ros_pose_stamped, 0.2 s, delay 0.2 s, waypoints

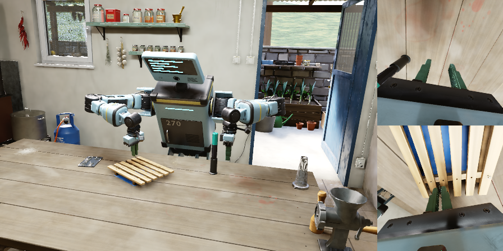R 372 -200 97, -20 -6 -98, 89 -44 -15, 8. L 449 332 172, 0 0 -100, 100 0 0, 44. Base. Camera 1818 453 691, -94 -22 -26, -24 97 3
right_pose: {position: {x: 0.3718, y: -0.2002, z: 0.0970}, orientation: {x: -0.842, y: -0.529, z: 0.098, w: 0.028}}
right_gripper: {position: 0.0083}
left_pose: {position: {x: 0.4494, y: 0.3316, z: 0.1720}, orientation: {x: -0.708, y: -0.706, z: -0.001, w: 0.002}}
left_gripper: {position: 0.0438}
base: {forward: 0.0000, left: 0.0000, turn_left: 0.000}

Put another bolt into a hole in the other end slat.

right_pose: {position: {x: 0.3772, y: -0.1155, z: 0.0955}, orientation: {x: -0.867, y: -0.453, z: 0.200, w: -0.048}}
right_gripper: {position: 0.0004}
left_pose: {position: {x: 0.4486, y: 0.3317, z: 0.1719}, orientation: {x: -0.708, y: -0.706, z: 0.000, w: 0.002}}
base: {forward: 0.0001, left: -0.0009, turn_left: 0.000}
